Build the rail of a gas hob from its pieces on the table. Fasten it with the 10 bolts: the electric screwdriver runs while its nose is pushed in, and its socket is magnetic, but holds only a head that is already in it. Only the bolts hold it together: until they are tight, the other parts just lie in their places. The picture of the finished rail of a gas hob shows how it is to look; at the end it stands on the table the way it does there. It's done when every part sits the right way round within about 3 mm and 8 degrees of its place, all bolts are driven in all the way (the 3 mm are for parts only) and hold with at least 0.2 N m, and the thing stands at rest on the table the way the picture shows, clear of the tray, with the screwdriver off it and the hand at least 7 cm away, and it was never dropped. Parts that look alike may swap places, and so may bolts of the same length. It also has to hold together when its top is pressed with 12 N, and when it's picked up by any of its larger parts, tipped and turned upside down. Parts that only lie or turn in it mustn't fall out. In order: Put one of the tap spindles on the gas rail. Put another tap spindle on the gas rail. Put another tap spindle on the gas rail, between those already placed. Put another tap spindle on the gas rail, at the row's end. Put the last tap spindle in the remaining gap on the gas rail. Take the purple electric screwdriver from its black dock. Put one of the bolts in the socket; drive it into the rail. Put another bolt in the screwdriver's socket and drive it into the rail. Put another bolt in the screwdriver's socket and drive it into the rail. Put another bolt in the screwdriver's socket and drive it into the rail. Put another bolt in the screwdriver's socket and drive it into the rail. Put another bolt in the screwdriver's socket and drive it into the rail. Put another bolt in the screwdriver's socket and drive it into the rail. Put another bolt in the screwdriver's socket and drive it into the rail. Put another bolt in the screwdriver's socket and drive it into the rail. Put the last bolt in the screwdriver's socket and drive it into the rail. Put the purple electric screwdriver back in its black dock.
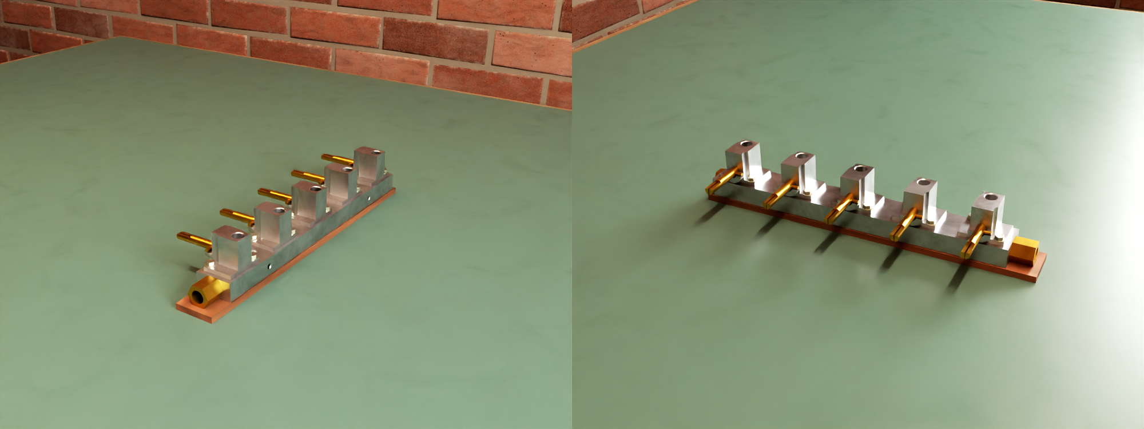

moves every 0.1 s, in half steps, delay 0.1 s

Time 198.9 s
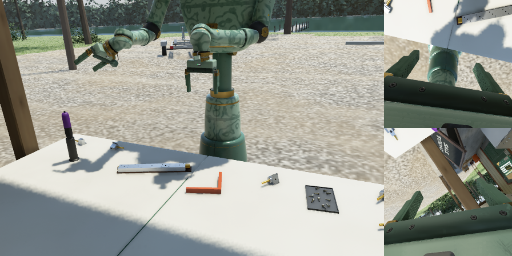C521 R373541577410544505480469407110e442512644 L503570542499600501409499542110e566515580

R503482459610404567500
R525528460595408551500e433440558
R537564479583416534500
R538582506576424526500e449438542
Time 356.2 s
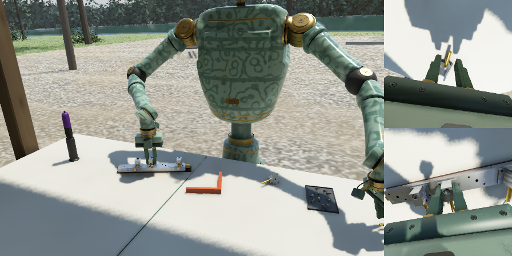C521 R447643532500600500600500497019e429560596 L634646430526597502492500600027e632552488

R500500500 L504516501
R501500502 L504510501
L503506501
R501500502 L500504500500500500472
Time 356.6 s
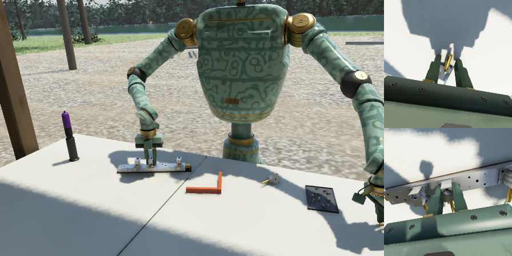C521 R447644532500600500600500497019e429560596 L635649430526597502493500600027e629555488

R500502500 L500502500
R500504500
hold
hold
hold
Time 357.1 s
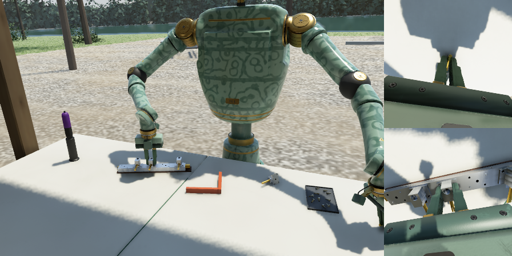C521 R447644532500600500600500497019e429560596 L635650430526597502493500600007e628555488

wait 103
R501502502500502500515
hold
R500502500500500500500
hold
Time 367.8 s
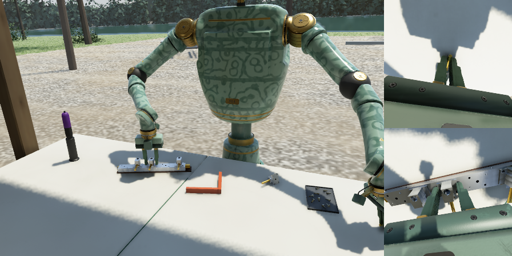C521 R447644532500600501600500497034e429560596 L635650430526597502493500600007e628555488

R500492500 L500492500
R500480500 L500480500
R504462499499502498500 L491464505503504503500e535472499
R513442494501508491500 L474450517512512511500
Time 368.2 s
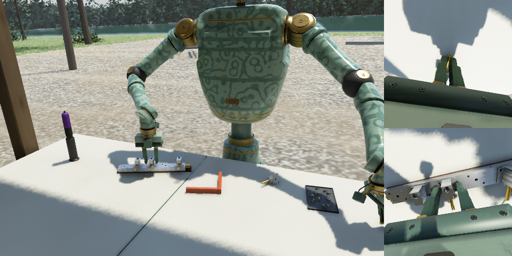C521 R447642532500600500600500497034e428559596 L635648430526597502493500600007e630554488

R528434482503514482504 L455444530517518520500
R548440467503520476500 L440452537518522523500
R563446454504524473500 L433460541518524523500
R571454447507524470500 L430466542518524523500
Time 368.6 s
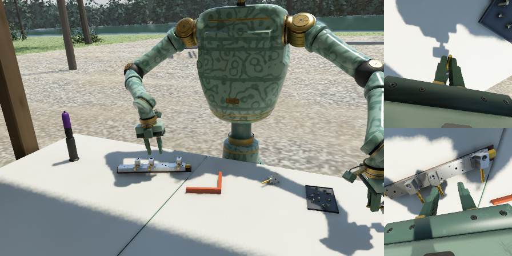C521 R455628527514599501598487485038e426555595 L625636436513599510508489599007e640547489

R574460444507524470500 L428470543516524524500
R574462444508524472500 L428470543515524527500
R575464446510524473500 L426472545515524527500
R574468444512524473500 L426472545513524525500
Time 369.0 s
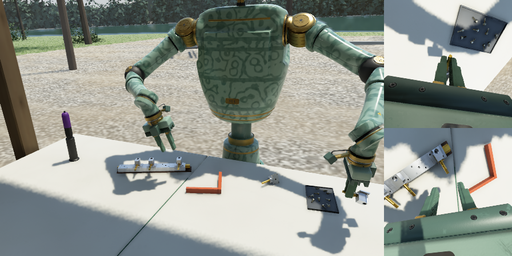C521 R471619514535594502588468466038e429557584 L609629445498598520528482594007e644544490

R576470443511524471500 L426474543511524526500
R577472445512524473500 L424474544511524528500
R577472445512522473500 L424476544509524528500e497500497
R577474445514520472500 L426476543508524529500
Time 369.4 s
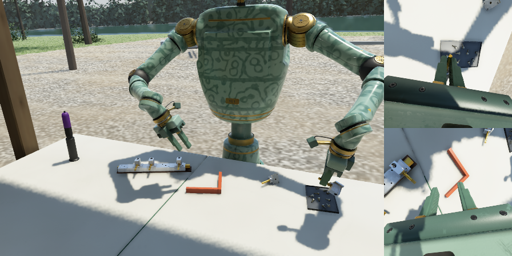C521 R486614503552586503575457449038e435560571 L595624453486595528545481587007e644545491

R577474445517520473500 L423476542506522530500
R579478445517520473500 L424476544506522530500
R582480448517520473500 L426476543506522530500
R585484451518518473500 L426476543504522530500
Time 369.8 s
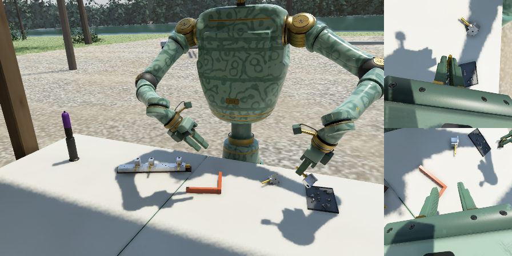C521 R505608490570571504554450432038e445562559 L578619464470588536565491576007e644546491

R581490459517516473500 L427476541502520531500
R572500468515514476500 L428476543502518531500
R557506481513510483500 L426476543501518534500
R540510493507506489500 L428478543501518534500
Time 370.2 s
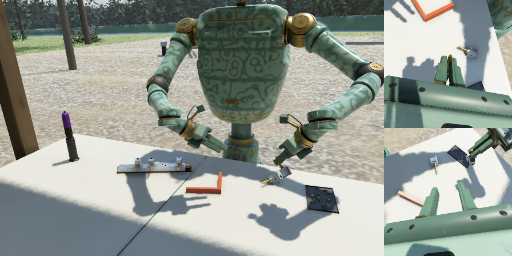C521 R520607482582558504538451421038e458564550 L564615472458580542575504566007e641550491

R525510498503504495500 L426478543500516532500
R513508500 L426476543498514532500
L429476540498514532500
R501502502 L440480535499512528500
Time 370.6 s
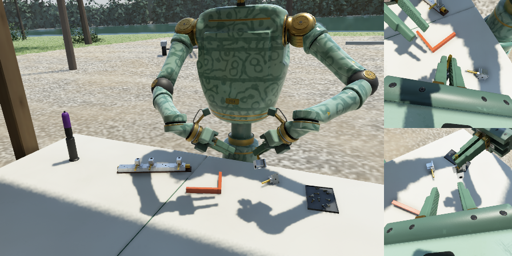C521 R526609481585553503533453418038e463566549 L546609482444567549579526555007e637556492

R501500502 L452484528499508523500
L465486520497506518500
L475490514498504513500e492506501
L484494509499502509500
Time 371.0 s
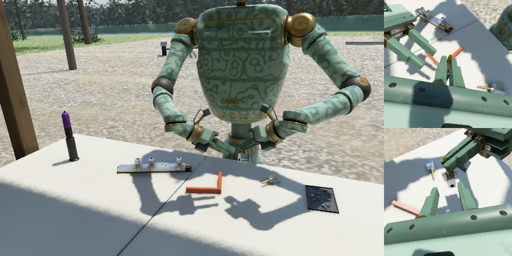C521 R526609481585553503533453418038e463566549 L536606487437558551577539550007e632561494

L493496504
L497498503
hold
hold
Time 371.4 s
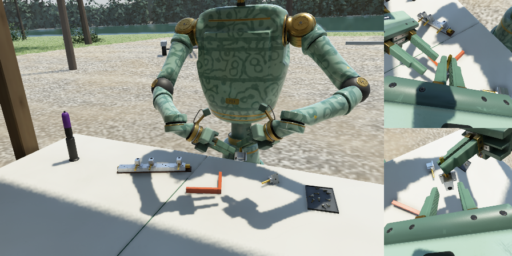C521 R526609481585553503533453418038e463566549 L534606488436557552577541549007e632561494

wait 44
R503500501
R511506501497498499500
R521512499
R527514499
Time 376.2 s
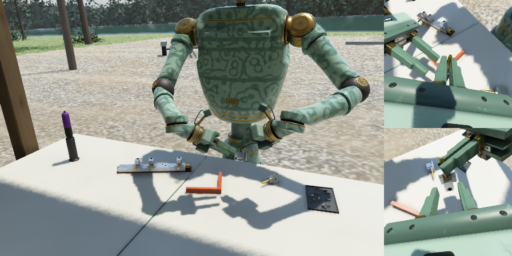C521 R528610481585553504533452419038e464566549 L535606488436557552577541549007e632561494

R530516501
R524514503
R518510503
R513506502
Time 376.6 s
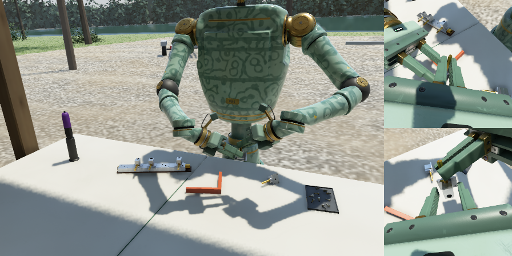C521 R533613481585553504533452419038e468567548 L535606488436557552577541549007e632561494

R509504501
R504502501
R503500501
hold
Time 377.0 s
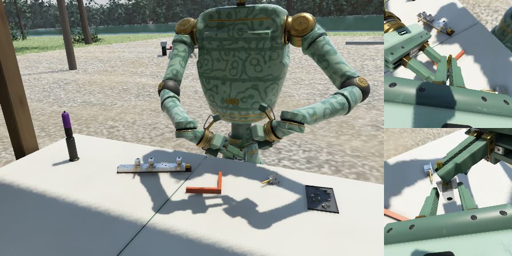C521 R535614481585553503533452419038e470568548 L535606488436557552577541549007e632561494

hold
R500500500500500500462
hold
hold
hold
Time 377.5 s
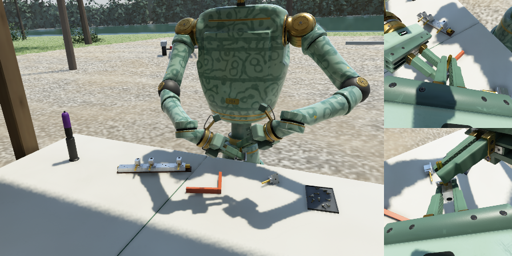C521 R535614481585553504533452419019e470568548 L535606488436557552577541549007e632561494

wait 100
L501498502501500502519
hold
L500500500500500500500
L500500500
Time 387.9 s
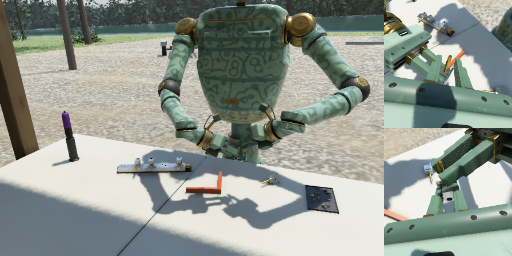C521 R535614481585553503533452419019e470568548 L535606488436557552576542549026e632561494

hold
L505494496
L513486489
L522482484501498496500
L528480482503494489500
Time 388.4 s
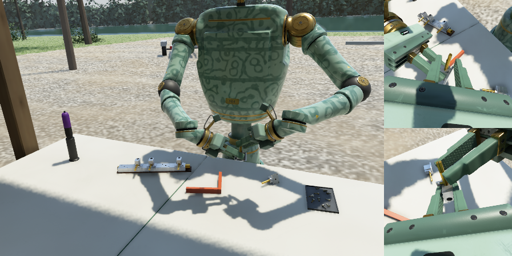C521 R535614481585553503533452419019e470568548 L536604487436557552576542549026e633560494

R491500505503502503500 L530484484506488481500
R478500511510504505500 L530492488506484475505
R464502518520508508500 L528502495507482470500
R451504523527512512500 L528510501507480470500
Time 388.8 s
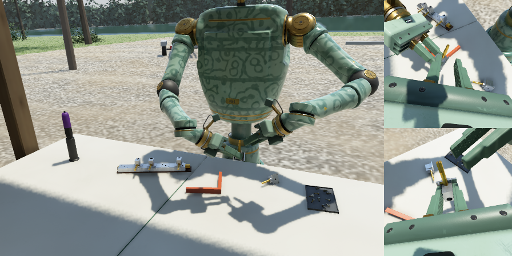C521 R533614482584554504533455417019e468568548 L542601483440563548577529557027e637554492

R444504527528514516500 L527516506506478473497
R442506528529514518500 L524520509506478473500
R440506528531514517500 L521522512506478473500
R440506528530516515500 L517524513506476473500
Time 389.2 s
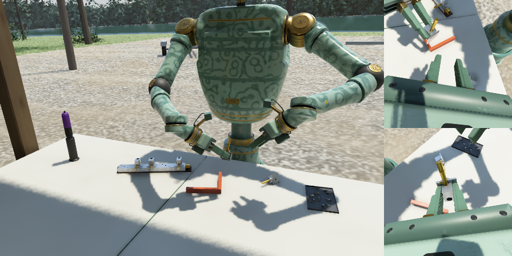C521 R521616487578563507528477407019e459566552 L548605484447573543571510570028e641551492

R442506528528516516500 L515526514504476473500
R444504527527516517500 L515526514504476473500
R442504528527518517500e461476511 L515526514503474476500
R441504526527518518500 L515526512503474476500
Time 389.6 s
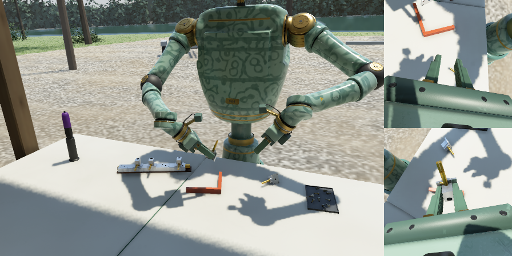C521 R509617493571570512516501401019e450563555 L551610487455582537557494582028e642549492

R441504526525518519500 L513526513503474476500
R441504526525520517500 L513526513501472477500
R441506526525520517500 L513526513499472477500
R443504525523520520500 L513526513499472477500
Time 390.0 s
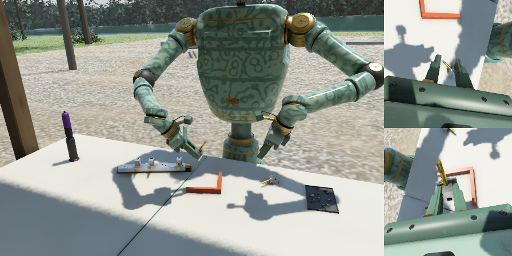C521 R495618499563576516500521402019e442558558 L554616490464588530537484591028e642549492

R443504525523522520500 L510528511499470479500
R441506526521522520500 L510528511499470479500
R441506526521522518500 L512528511498470480500
R442506528521524518500 L510528511498470480500
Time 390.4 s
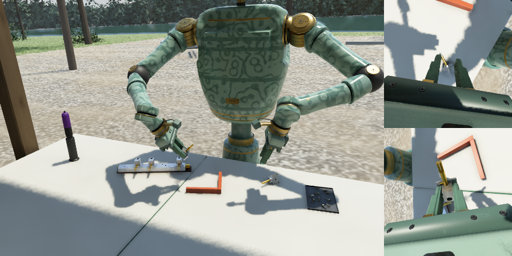C521 R483620504555581520480536409019e437553561 L556623492473594522513481597028e640551492

R442506528520524521500 L510528511496470480500
R441506526520524521500 L509528510494470481500
R443506525519524519500 L509526510494470481500
R442506528518524522500 L509528508494468481500
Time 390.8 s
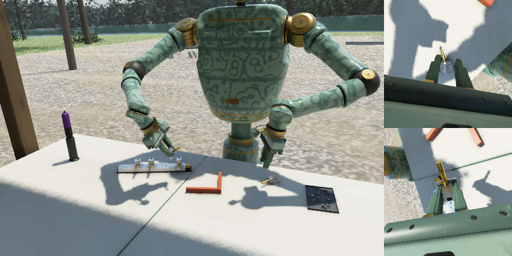C521 R470621510546586523458544421019e432549565 L558629494483597515488483598028e637555492

R441506526516524522500 L508528506492470484500
R441506526516524522500 L508528504491470484500
R441506526516524522500 L506528504491472484500
R441506526514526523500 L505524503492474488500
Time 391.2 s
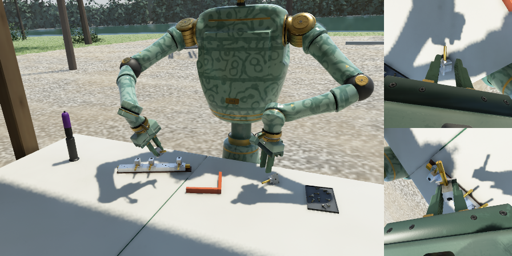C521 R457623516536589526437544436019e428546568 L560635495493600506464492593028e633559493

R441508526514526523500 L503520501493482492500
R442510528514526523500 L503518501496490495500
R441510526512526523500e489484510 L503512501
R441510526510526524500 L500508500
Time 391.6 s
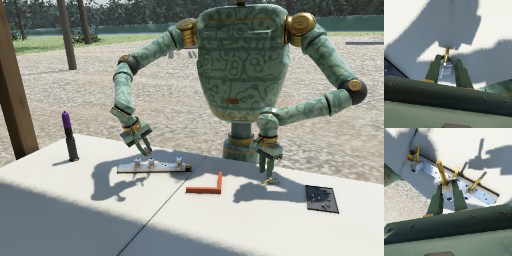C521 R444625521527592530419538455019e426544571 L560640496500600501451499587028e630562494

R441510526510526524500
R443512525508526525500
R443514525506526525500 L501500502
R443516525506526525500
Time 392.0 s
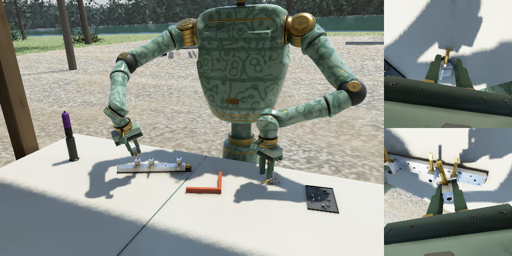C521 R431628527516593532406524475019e424541573 L560641496500600501451499587028e630563495

R447522524506526525500
R450528521506526525500
R463534516505520522500
R478538511501514515500
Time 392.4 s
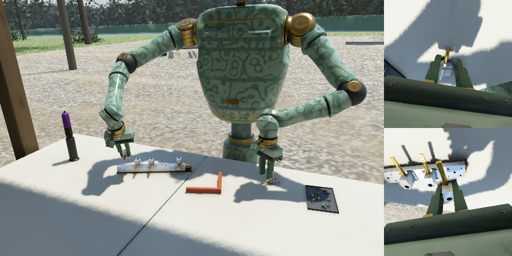C521 R420632532506594534401509493019e424542574 L560642496500600501451499587028e630563495

R491536505499508509500
R498528501
R500518500
R502510499
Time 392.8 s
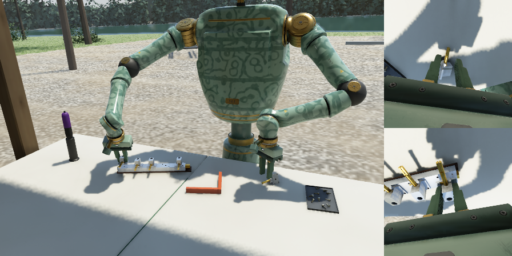C521 R416640534500594535400499503019e426546572 L561642496500600501451499587028e630563495

R500506500
hold
hold
hold
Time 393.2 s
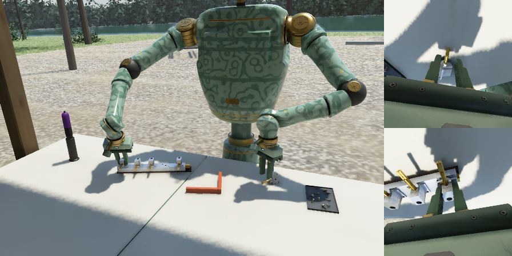C521 R416642533500594535400500502019e427548572 L561642496500600501451499587028e630563495

R501498502
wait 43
L500500500
R503502501 L500510500
R505504503 L502522499499500498500
R505504503499500498500 L502528499
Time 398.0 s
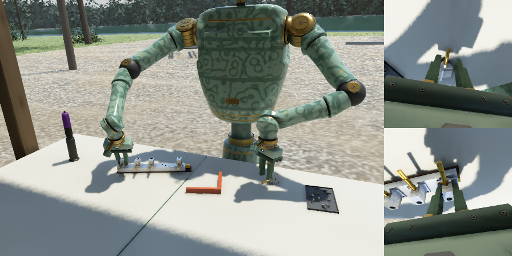C521 R416642534500594535400500502019e427548572 L560643496500600501451499587028e629563495

R502502499 L502526499
R500502500 L500520500
L500514500
L500508500
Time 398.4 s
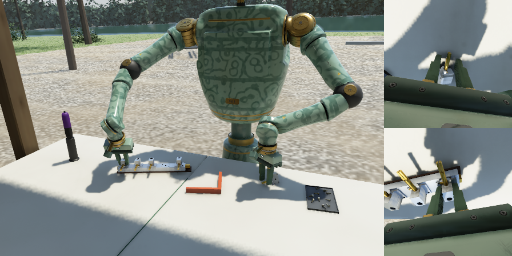C521 R417643534501594535400500502019e427548572 L561649495501600501451499587028e628566496

L500504500498500501472
R500500500
R500502500
hold
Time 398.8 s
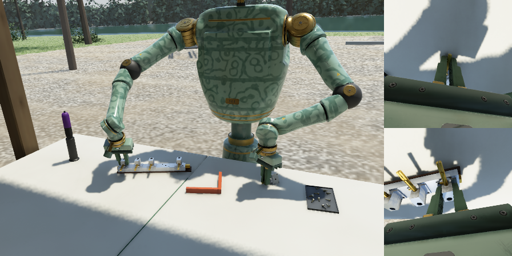C521 R417643534501594535400500502019e427548572 L560649495501600500451500587007e627566497

hold
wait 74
R501500502500500500515
hold
hold
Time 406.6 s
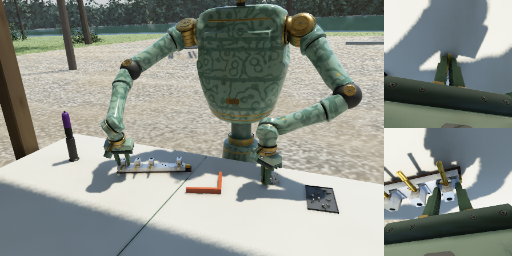C521 R417643534501594535400500502035e427548572 L561649495501600500451500587006e627566497

R500500500
R500498500 L503498501
R500488500 L502486499
R501474497 L497472499501498502500
R506454492496502495500 L473450496504494511500
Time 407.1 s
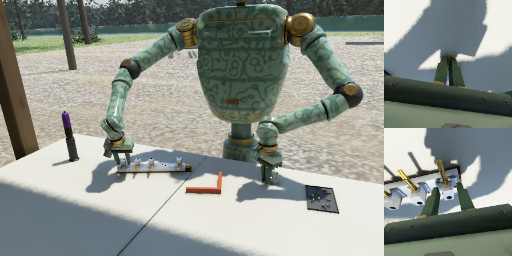C521 R417642534501594535400500502034e427548572 L561648495500600500451500587006e628566496

R513438487494504489500 L446430495508490525500
R526430477489508480500 L422430492512488530500
R541428465485510473503e480464515 L408440488513488532500
R553428455484510470500 L399448487513488534500
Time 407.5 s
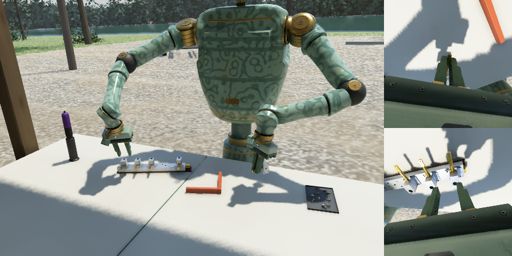C521 R421629530512595528401511506034e423542576 L548634494483598506446485583006e629563494

R559432449482510470500 L396454486513486534500
R563438448482510470500 L394458486513486532500
R567442446484510470500 L394458486514486531500
R566446445484510470500 L394460486517488532500
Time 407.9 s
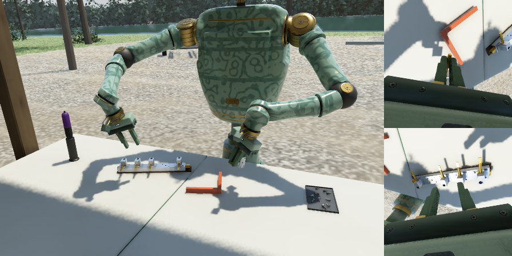C521 R433615519534593514406533510037e420536578 L525624490459590513444464574006e621564492

R570446443481510468500 L393460487517488532500
R572450443481512468500 L394460486516488530500
R574454444482512470500 L394460486516488530500
R577460445482510470500 L394460484517488532500
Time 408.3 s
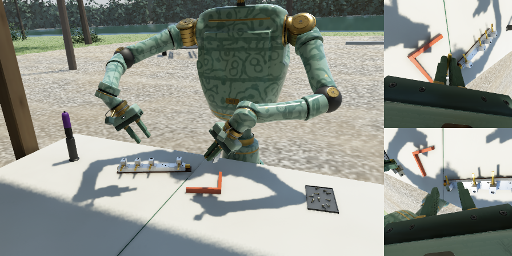C521 R448604506554584498417554512037e420536577 L502615487439576519448442563006e608567492

R579466446482510470500 L396460484519490532500
R575482452483510474500e513520487 L407466486518492528500
R563498462485508480500 L420472488514492523500
R546510479489506485500 L441478492510494518500
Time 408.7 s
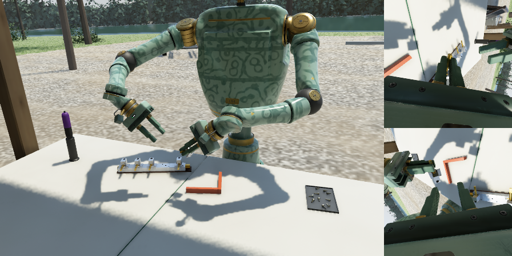C521 R463598496568572486428569510037e423540574 L483608484424560524458426552006e594569494

R528514491495504491500 L458484493506496513500
R516512497 L472490497505496509500
R510506499 L483494499504498505500
L494498500
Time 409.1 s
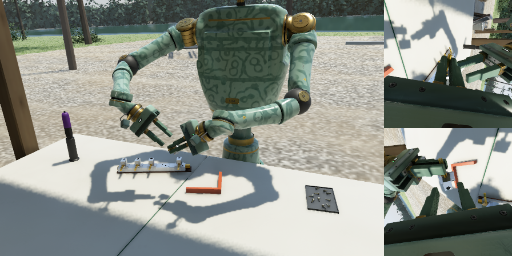C521 R470601493572566481434575508037e425544573 L472604482417550525464419546006e585570497

L500498500501500502500
hold
R500500500
hold
hold
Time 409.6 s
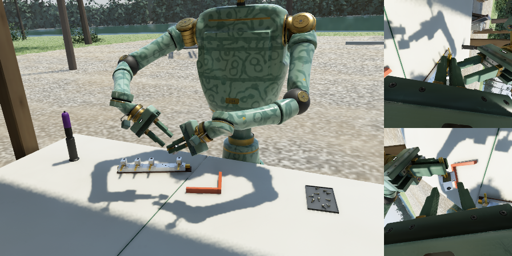C521 R471601493572566481434575508037e425544573 L472604482417549525465418545006e584570497

hold
hold
hold
hold
hold
hold
L500498500
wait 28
R506504500
R514512498498498501500
R520518496
R523518494
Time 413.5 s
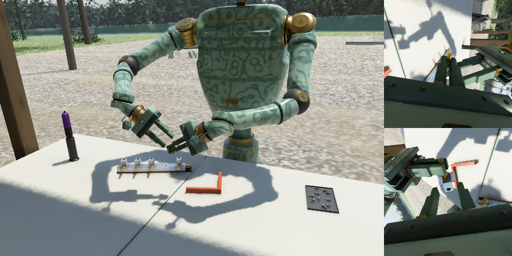C521 R472603493572566481434575507037e426545572 L472604482417549525465418545006e584570497

R524518496
R520516498
R514512498
R509508497
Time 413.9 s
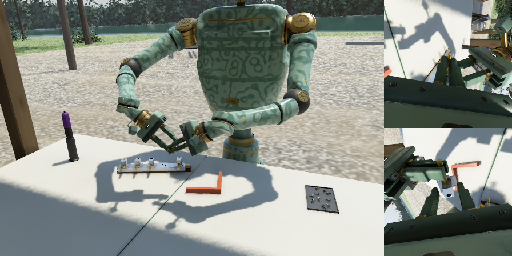C521 R477607492572566481434575507037e428548570 L472604482417549525465418545006e584570497

R506504498
R504502499
hold
hold
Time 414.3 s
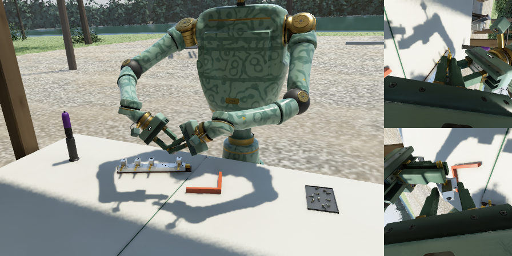C521 R478608491572566481434575507037e429549570 L472604482417549525465418545006e584570497

R501500502500500500463
hold
hold
R500498500
